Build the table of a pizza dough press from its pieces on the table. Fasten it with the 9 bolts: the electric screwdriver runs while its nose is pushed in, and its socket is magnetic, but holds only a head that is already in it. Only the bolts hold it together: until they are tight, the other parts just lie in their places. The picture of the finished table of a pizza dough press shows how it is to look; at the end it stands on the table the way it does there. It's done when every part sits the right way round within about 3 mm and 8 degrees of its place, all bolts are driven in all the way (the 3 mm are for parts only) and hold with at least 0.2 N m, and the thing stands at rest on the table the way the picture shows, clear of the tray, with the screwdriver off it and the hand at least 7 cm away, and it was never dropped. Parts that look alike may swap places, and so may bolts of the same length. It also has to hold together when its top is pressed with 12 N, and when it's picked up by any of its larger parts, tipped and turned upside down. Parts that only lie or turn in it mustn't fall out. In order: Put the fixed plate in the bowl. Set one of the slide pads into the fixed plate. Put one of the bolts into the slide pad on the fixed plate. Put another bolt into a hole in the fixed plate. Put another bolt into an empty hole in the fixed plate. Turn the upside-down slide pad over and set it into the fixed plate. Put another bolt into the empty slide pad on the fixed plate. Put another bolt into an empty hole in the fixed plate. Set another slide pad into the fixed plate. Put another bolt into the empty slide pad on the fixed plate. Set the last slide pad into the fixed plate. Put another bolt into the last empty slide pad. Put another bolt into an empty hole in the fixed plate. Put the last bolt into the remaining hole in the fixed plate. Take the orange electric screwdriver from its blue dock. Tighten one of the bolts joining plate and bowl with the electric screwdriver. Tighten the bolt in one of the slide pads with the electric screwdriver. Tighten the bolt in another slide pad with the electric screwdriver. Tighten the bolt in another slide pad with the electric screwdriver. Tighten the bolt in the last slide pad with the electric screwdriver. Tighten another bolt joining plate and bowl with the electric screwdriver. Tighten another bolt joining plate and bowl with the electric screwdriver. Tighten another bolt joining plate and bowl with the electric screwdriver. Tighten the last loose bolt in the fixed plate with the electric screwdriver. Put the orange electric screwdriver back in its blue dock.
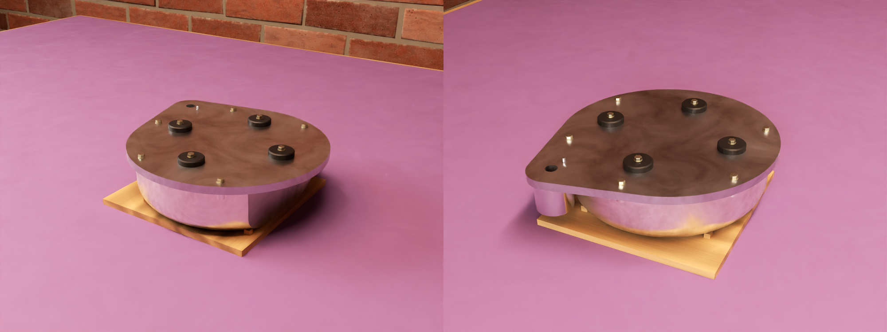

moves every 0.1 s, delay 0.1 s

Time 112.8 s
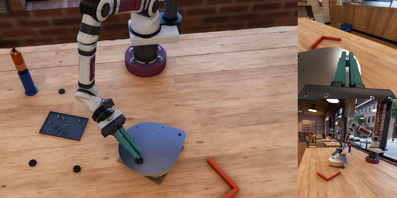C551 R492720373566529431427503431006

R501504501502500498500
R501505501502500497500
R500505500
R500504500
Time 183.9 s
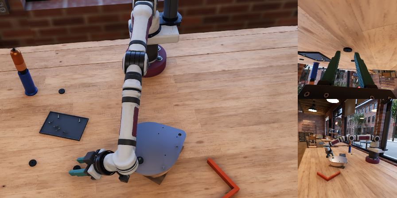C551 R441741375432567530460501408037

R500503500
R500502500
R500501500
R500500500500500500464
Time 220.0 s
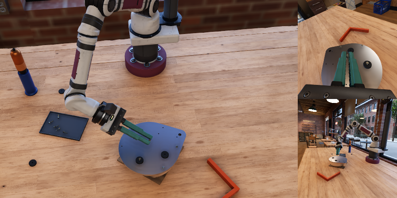C551 R505717382586542470458523412007

R525509488478505495500
R513509494487504497500
R505506498494502499500
hold
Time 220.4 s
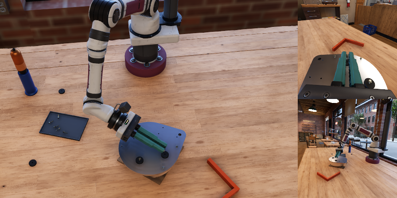C551 R512720379586530458454505411007

R501500500499500500500
hold
hold
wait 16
R500502500
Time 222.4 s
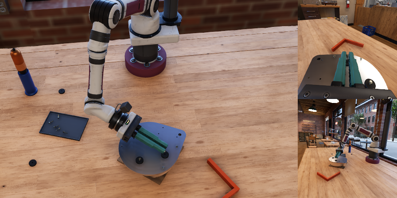C551 R512720379586529457454504411007

R501504499
R501505499
R501504500
R500503500
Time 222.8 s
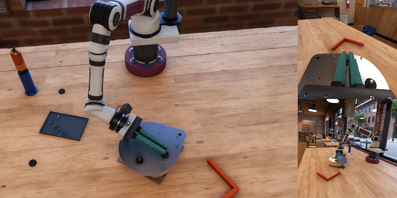C551 R513722379586529457454504411007

R500503500
hold
R500501500
hold
hold
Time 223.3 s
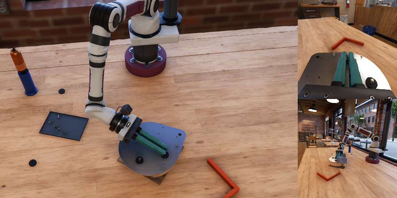C551 R513723379586529457454504411007

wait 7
R500500500498500500500
R500500500497500500500
R500501500
R500502500
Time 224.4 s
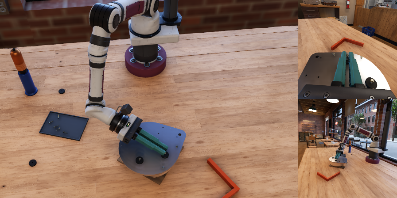C551 R513723379586528456454502411007

R500502500
R500502500
R500502500
hold
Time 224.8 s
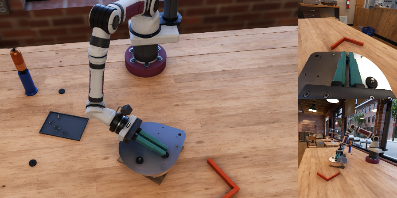C551 R513724379586528456454502411007

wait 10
R500500500501500500500
R501500500502500500500
R501500499502500500500
hold
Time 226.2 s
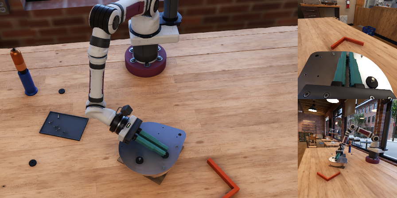C551 R513724379586529457454503411007

hold
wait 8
R500501500500500501500
R500502500
R500503500500500501500
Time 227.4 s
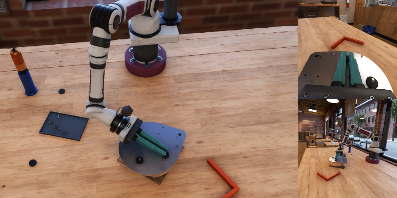C551 R513724378585530457454503411007

R500503500
R500502500
R500502500
hold
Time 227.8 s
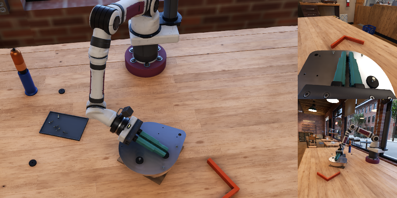C551 R513725378585530457454503411007

hold
hold
hold
hold
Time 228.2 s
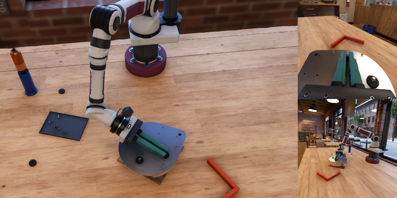C551 R513725378585530457454503411007

hold
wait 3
R500500500500500500505
hold
hold
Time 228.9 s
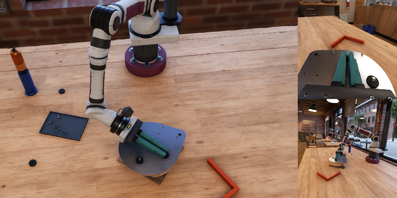C551 R513725378585530457454503411009

hold
hold
hold
hold
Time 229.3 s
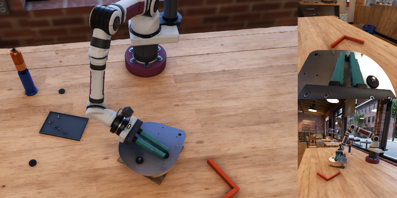C551 R513725378585530457454503411012

hold
hold
hold
hold
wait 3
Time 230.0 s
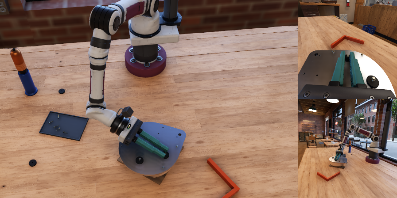C551 R513725378585530457454503411012

hold
hold
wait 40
R500497500
R500493500
